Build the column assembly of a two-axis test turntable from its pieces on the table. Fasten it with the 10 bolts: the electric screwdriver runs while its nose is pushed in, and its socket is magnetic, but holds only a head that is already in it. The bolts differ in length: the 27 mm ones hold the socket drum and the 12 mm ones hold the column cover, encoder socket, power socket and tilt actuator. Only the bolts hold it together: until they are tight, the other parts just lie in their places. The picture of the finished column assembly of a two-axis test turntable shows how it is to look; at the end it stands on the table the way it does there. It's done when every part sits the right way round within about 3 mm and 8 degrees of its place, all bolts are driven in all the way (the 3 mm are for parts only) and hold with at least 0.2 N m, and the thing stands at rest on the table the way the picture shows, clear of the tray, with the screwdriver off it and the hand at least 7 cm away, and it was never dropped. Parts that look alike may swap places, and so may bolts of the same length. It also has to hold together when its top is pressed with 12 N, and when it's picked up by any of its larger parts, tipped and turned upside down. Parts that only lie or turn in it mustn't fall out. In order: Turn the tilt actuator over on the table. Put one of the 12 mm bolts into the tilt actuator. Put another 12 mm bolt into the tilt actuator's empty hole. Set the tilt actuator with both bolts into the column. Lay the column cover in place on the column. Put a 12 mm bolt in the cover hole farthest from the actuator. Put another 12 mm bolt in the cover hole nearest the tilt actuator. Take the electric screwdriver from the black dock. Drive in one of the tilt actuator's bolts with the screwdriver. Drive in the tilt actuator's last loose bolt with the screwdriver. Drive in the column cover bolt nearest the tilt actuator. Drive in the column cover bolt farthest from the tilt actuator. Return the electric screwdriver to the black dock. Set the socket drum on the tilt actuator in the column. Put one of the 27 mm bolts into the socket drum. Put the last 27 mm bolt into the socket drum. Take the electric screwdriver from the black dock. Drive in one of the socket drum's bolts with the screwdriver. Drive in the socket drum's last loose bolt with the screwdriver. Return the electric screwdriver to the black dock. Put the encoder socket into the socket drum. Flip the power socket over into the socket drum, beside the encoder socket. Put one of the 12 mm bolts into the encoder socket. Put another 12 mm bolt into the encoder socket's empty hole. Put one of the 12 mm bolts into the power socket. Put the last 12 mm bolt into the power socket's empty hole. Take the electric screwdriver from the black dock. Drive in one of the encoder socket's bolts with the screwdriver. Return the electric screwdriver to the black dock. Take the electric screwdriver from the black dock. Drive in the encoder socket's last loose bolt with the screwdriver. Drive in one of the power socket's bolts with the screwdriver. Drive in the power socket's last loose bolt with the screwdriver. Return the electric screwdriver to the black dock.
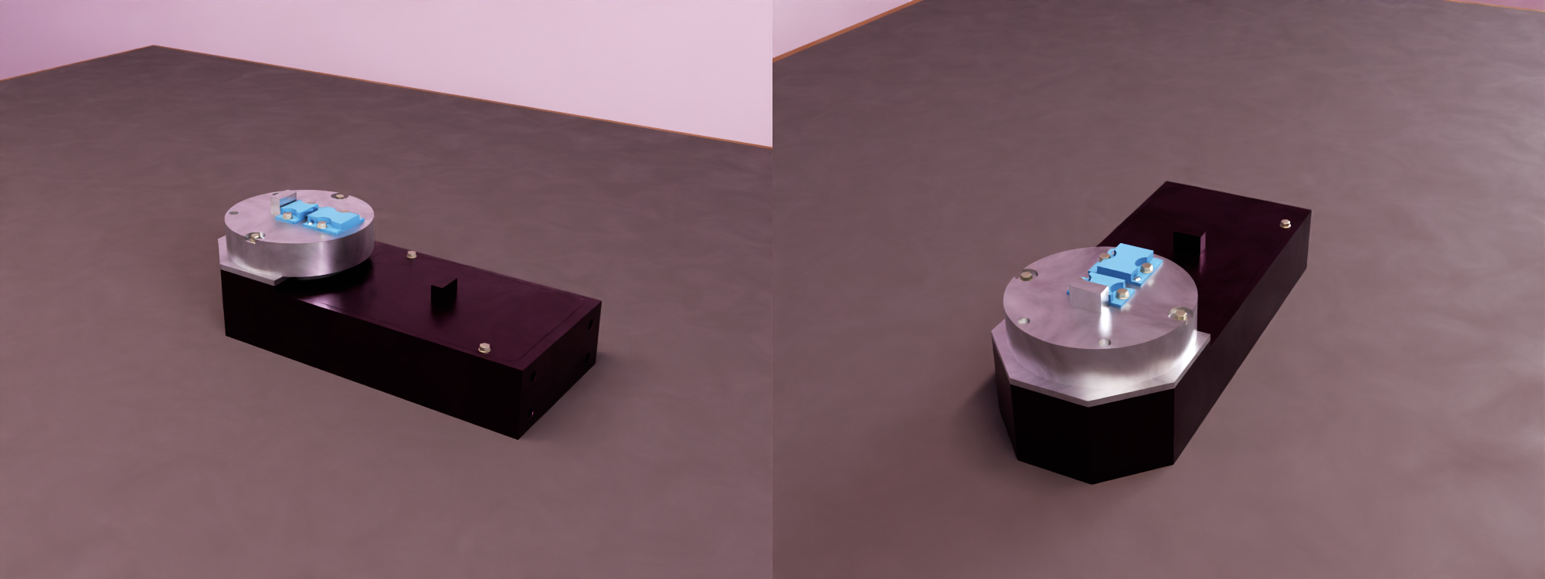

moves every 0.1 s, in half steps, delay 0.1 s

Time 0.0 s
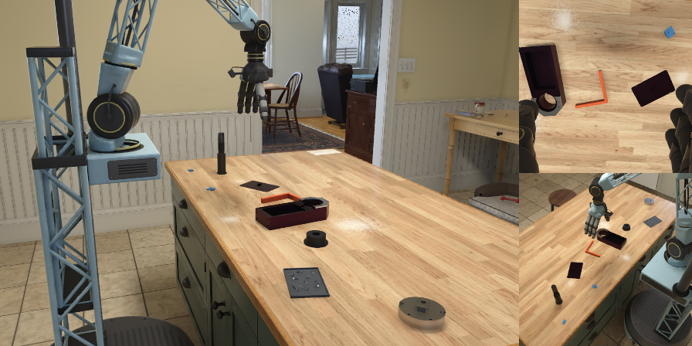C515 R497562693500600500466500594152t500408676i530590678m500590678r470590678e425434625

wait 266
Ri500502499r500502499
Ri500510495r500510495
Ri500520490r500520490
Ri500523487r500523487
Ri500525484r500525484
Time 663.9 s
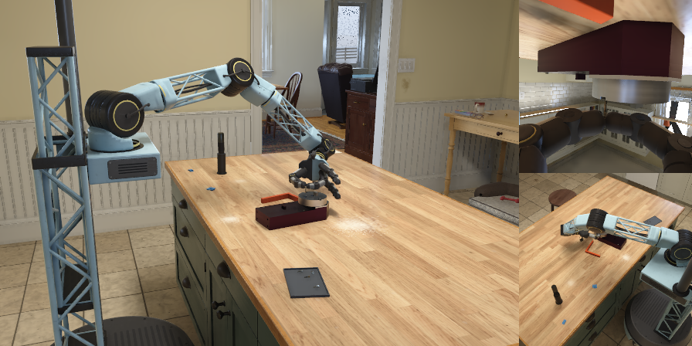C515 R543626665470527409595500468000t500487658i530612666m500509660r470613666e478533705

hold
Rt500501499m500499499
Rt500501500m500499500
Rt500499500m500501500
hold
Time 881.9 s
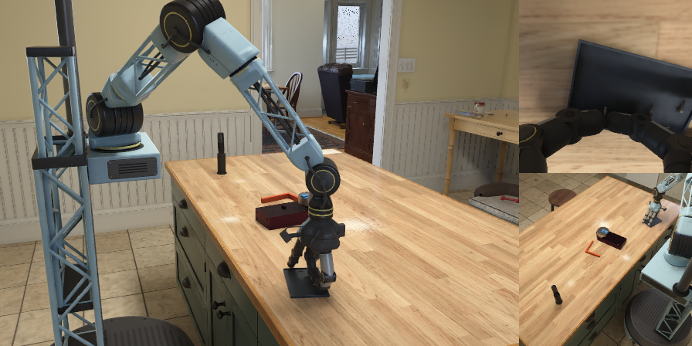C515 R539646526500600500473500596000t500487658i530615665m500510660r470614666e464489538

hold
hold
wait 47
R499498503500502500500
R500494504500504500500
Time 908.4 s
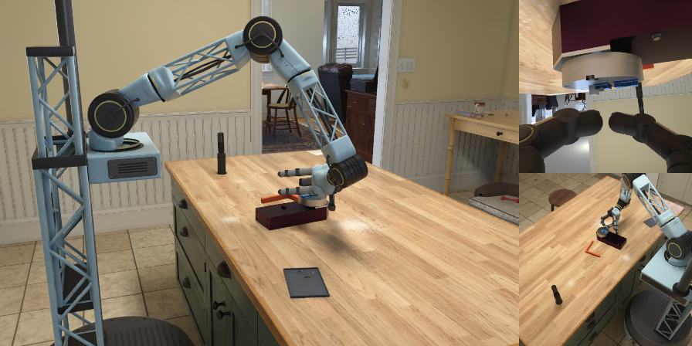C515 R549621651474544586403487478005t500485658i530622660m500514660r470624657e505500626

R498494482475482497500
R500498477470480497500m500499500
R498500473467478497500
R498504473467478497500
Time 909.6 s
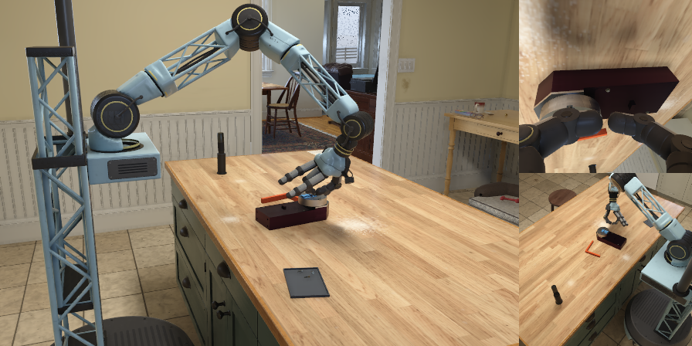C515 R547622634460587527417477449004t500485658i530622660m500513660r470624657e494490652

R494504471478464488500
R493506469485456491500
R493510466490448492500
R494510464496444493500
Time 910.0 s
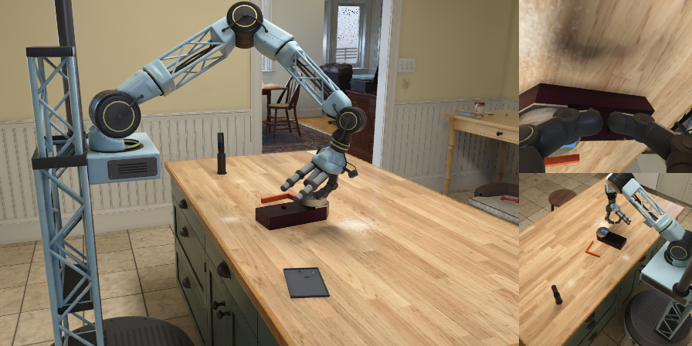C515 R546624627463593505432477430004t500485658i530622660m500513660r470624657e489488660

R491508463499440494500
R491506463499440494500
R492506465500440493500
R491508466501438494500
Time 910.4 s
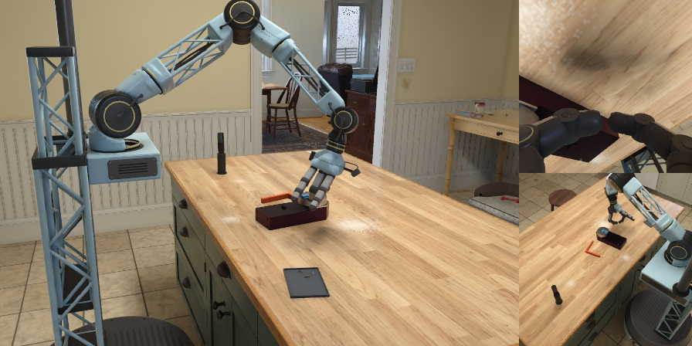C515 R545625619468594490466479408004t500485658i530622660m500513660r470624657e487485661

R491510463501438494500
R491510463501438494500
R490510461502438496500
R490508461504438495500
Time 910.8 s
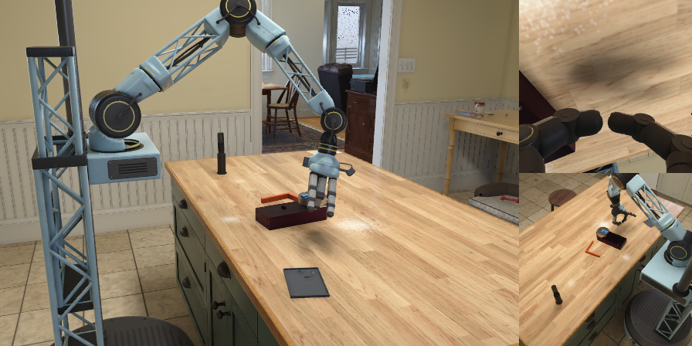C515 R544627611479596479510481402004t500485658i530622660m500513660r470624657e484480658

R490508461504438495500
R489506460504438495500
R491508459505438497500
R493508458506438499500
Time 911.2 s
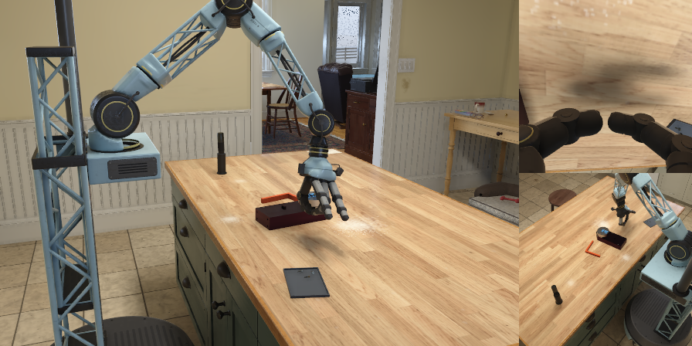C515 R542629602492597476552484416004t500485658i530622660m500513660r470624657e482473650

R494506459506438499500
R494504459506438499500
R493506458504438500500
R493508458506440501500
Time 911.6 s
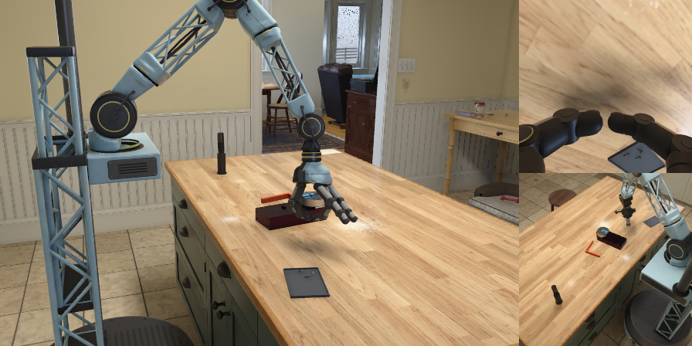C515 R541631594503598479584487448004t500485658i530622660m500513660r470624657e480467635

R495506461506442501500
R494506459506444501500
R494506459507444503500e492492406
R496506460507444503500e492498415
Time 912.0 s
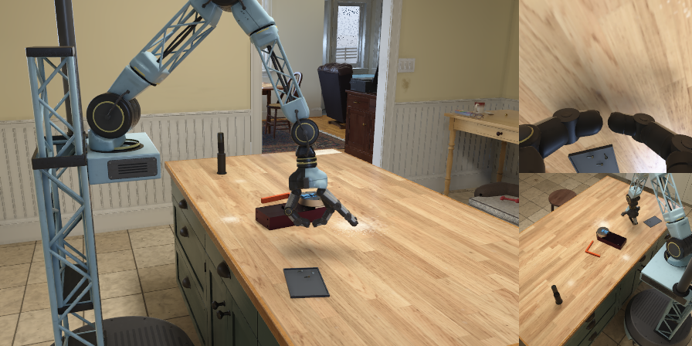C515 R540632585509598485599489488004t500485658i530622660m500513660r470624657e479464617

R495508461505444504500
R495508461505444504500
R496506460505444504500e485506408
R495506458505442504500
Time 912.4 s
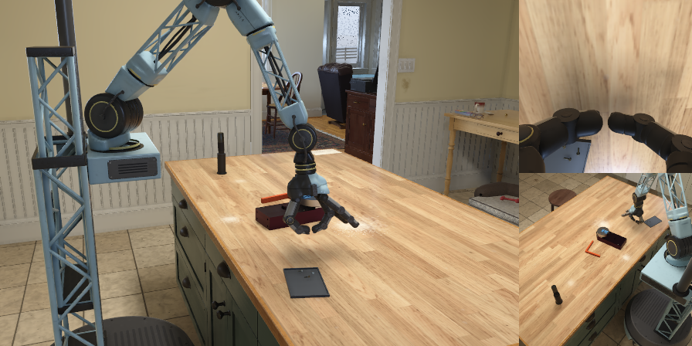C515 R539634577511599492595492529004t500485658i530622660m500513660r470624657e477464599

R495506458503440505500
R494508457501438506500
R496510455501436506500
R497510453501434506500
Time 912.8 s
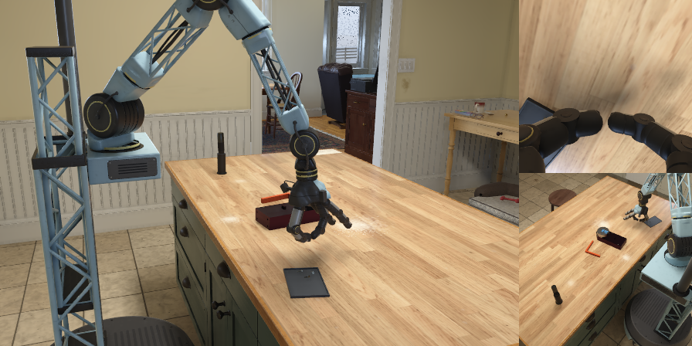C515 R538636568508600498573495568004t500485658i530622660m500513660r470624657e474467581

R494512445501434506500
R492514437499434506500
R490516431499434506500
R489518422499436506500
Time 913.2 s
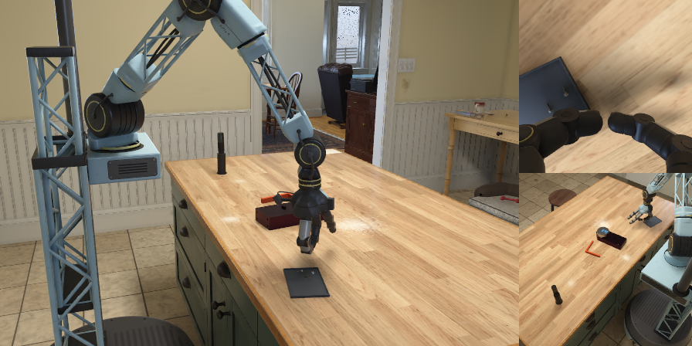C515 R537638556504600501532498595004t500485658i530622660m500513660r470624657e470472563

R491522421498442504500
R494524433497450502500
R494522452497462502500
R496518467498478501500
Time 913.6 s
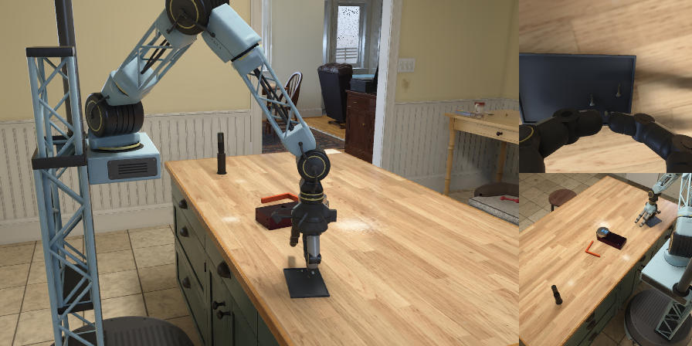C515 R535643541501600500491500600004t500485658i530622660m500513660r470624657e466480548

R497514483498490501500
hold
R501500502500498500500
hold
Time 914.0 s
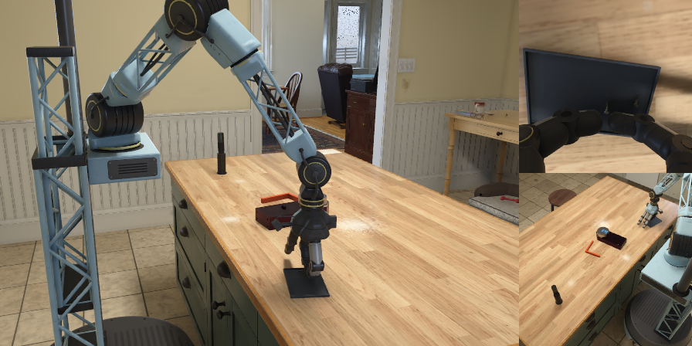C515 R535645538500600499484500599004t500485658i530622660m500513660r470624657e466483545

hold
hold
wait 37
R500502500
R498504501
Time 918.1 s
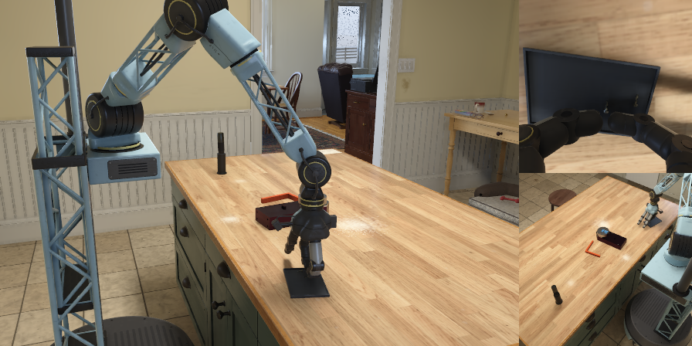C515 R535645538500600500483500599004t500485658i530622660m500513660r470624657e465483545

R498506501
R498508501
R498512501
R500514500
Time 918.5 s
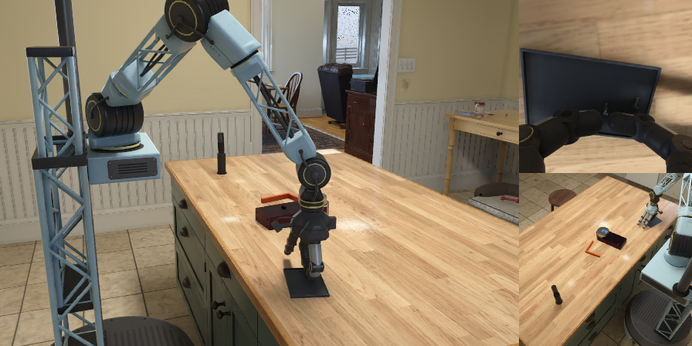C515 R534646538500600500483500599004t500485658i530622660m500513660r470624657e466484545

R499510498
R499504498
hold
R500500500
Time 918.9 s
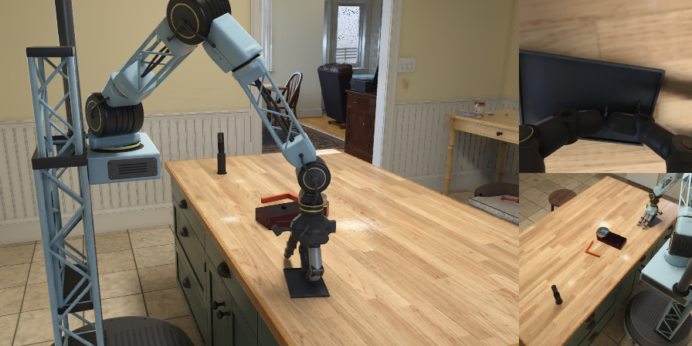C515 R534648538500600500483500599004t500485658i530622660m500513660r470624657e467485544

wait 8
R499498503
hold
hold
hold
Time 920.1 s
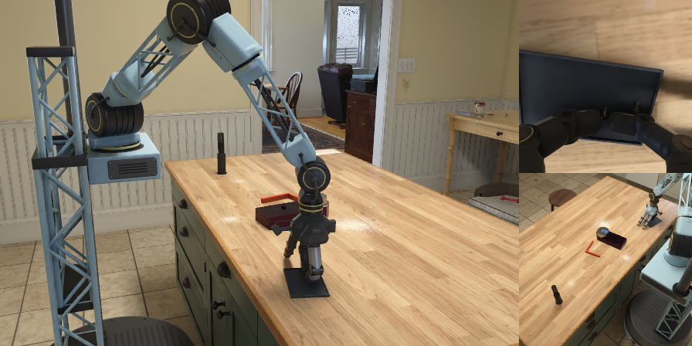C515 R534648538500600500483500599004t500485658i530622660m500513660r470624657e467485544

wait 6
Rt500502500i500503497m500498500
Rt500505500m500495500
hold
Rt500504500m500495500
Rt500500499m500498499
Rt500501499i500501499m500497498r500496504
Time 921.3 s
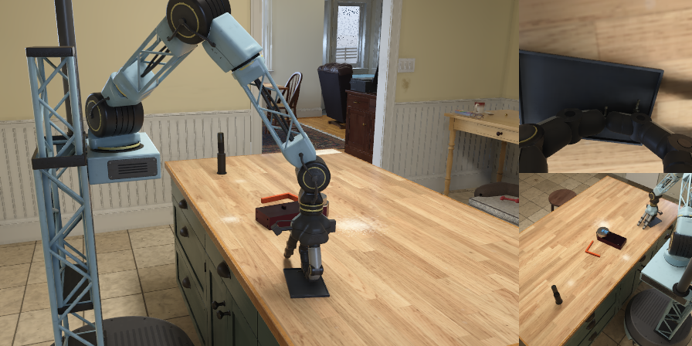C515 R534648538500600500483500599000t500487659i530621661m500510661r470624657e467485544

Rt500501498i500499500r500494505
Ri500499501r500493506
Rr500496503
R500496500i500502499r500495503
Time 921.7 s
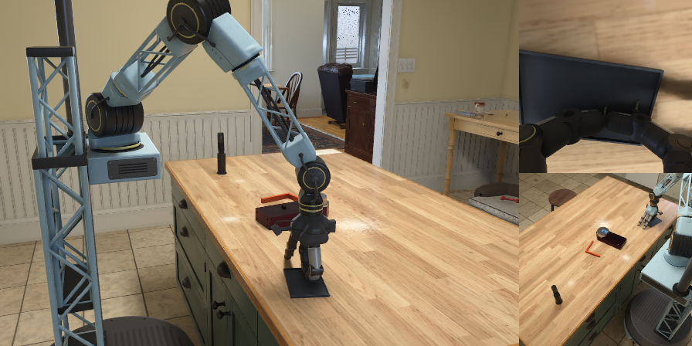C515 R534648538500600500483500599000t500487658i530617664m500509660r470619662e467485544

R500492500r500496503
R500490500m500498499r500496503
R498490501i500499501
R498490501i500497502
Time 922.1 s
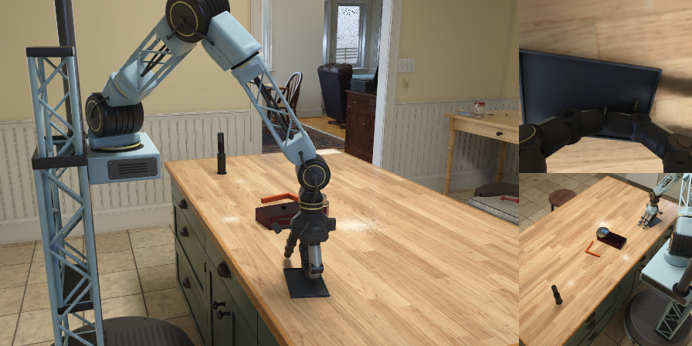C515 R534647538500600500483500599000t500487658i530618663m500509660r470614665e466484545

R501492502i500498502
R501496502i500499500
Ri500499501
Ri500499500
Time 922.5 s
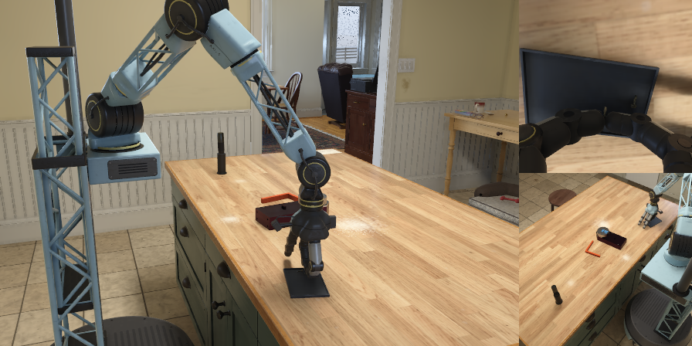C515 R534645538500600500483500599000t500487658i530616664m500509660r470613666e466483545

Ri500498502
Ri500499500
Ri500498501
Ri500502498
hold
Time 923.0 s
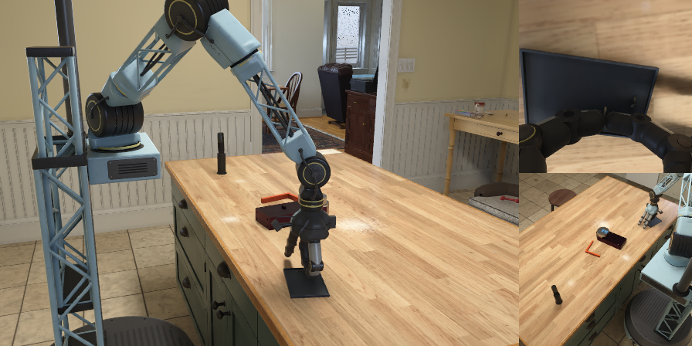C515 R534645538500600500483500599000t500487658i530612667m500509660r470613666e466483545

hold
hold
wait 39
R500498500
R501494502
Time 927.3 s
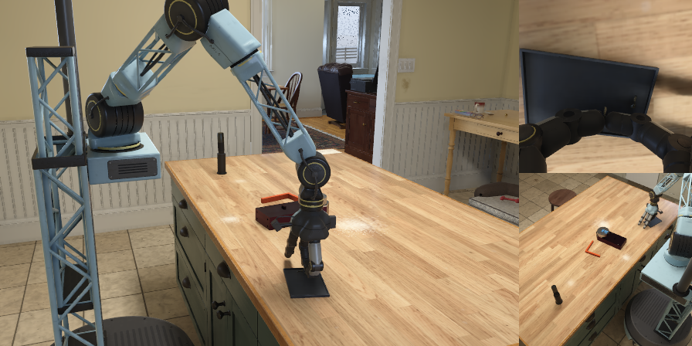C515 R534645538500600500483500599000t500487658i530613667m500509660r470613666e466483545

R500486504500502500500
R500476512499502498500
R502466518
R502458527499502498500
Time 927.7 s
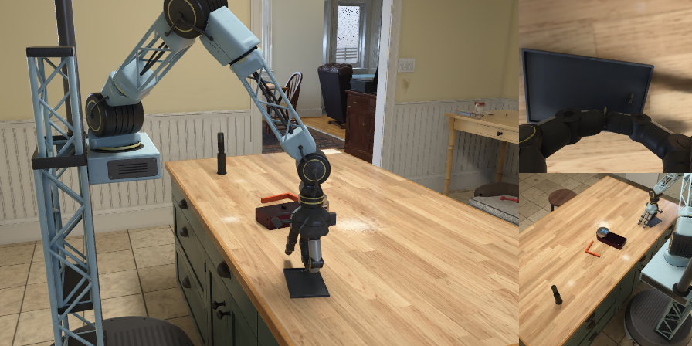C515 R534643539500600500484500599000t500487658i530613667m500509660r470613666e465481546

R504456533499504498500
R504454537497504499500
R505454542497504499500
R506452543499504498500
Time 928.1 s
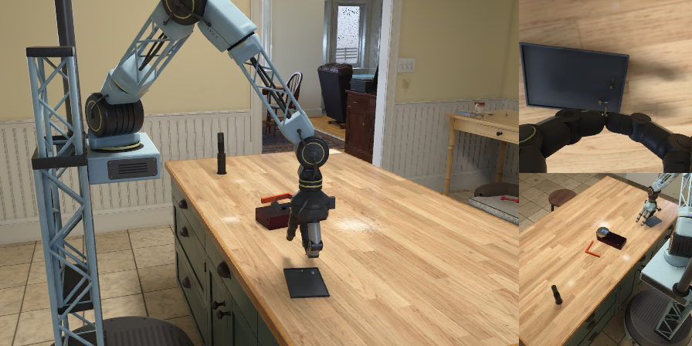C515 R535634546502600498486502599000t500487658i530613667m500509660r470613666e463474552

R503452543499502498500
R504452540499502498500
R506452543499504498500
R506454548498506497500
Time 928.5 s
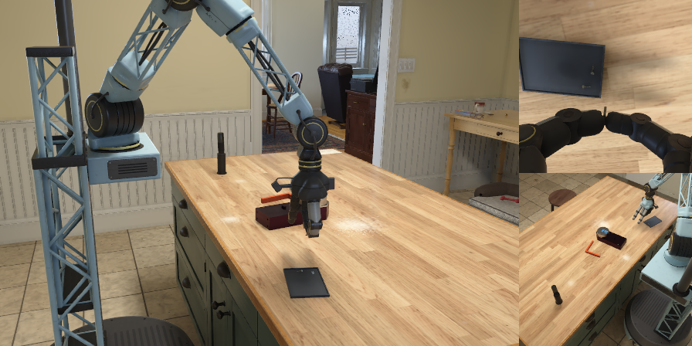C515 R536624555503600497488504599000t500487658i530613667m500509660r470613666e460466560

R504460556495508496500
R505468570495510496500
R510472576494514494500e503470569
R510476585490516492500e504474563
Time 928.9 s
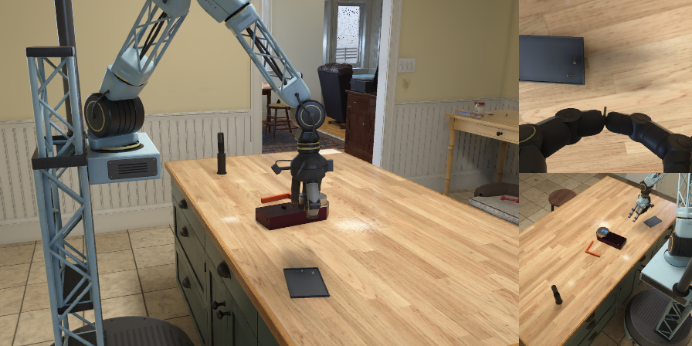C515 R537615567506600494495507600000t500487658i530613667m500509660r470613666e458458572

R511478594488518491500e502480553
R509480595488518491500e504488545
R510484592490518492500e509490549
R510484592490518492500
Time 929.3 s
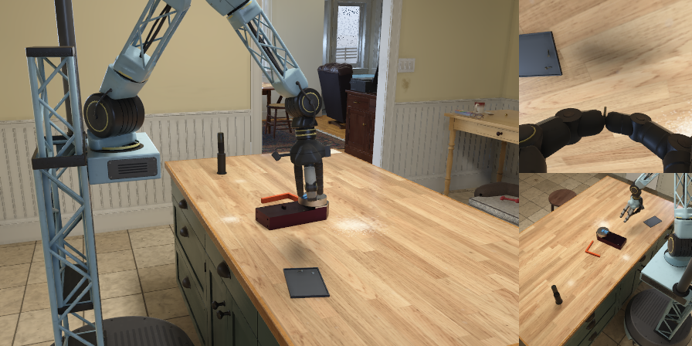C515 R540610585511598485508514599000t500487658i530613667m500509660r470613666e459454583

R510484592490518492500e513488579
R508484594489518493500
R506482593487520494500
R510482597487520494500
